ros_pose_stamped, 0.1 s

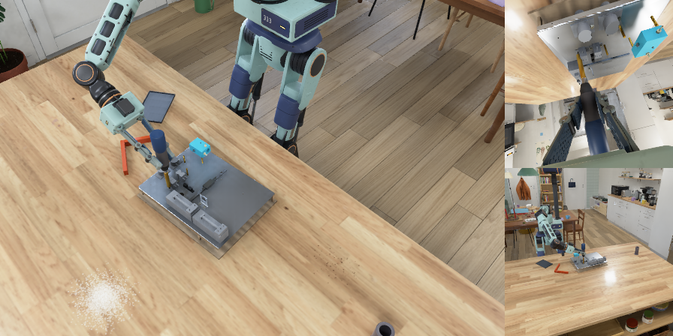R 660 231 929, -8 87 -48, -99 -10 -1, 29. Base. Camera 1020 946 1765, -45 -47 -75, -72 69 0
pose: {position: {x: 0.6601, y: 0.2313, z: 0.9288}, orientation: {x: -0.639, y: 0.575, z: 0.376, w: 0.346}}
gripper: {position: 0.0291}
base: {forward: 0.0000, left: 0.0000, turn_left: 0.000}

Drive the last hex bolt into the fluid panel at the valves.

pose: {position: {x: 0.6615, y: 0.2313, z: 0.9288}, orientation: {x: -0.640, y: 0.575, z: 0.376, w: 0.346}}
gripper: {position: 0.0000}
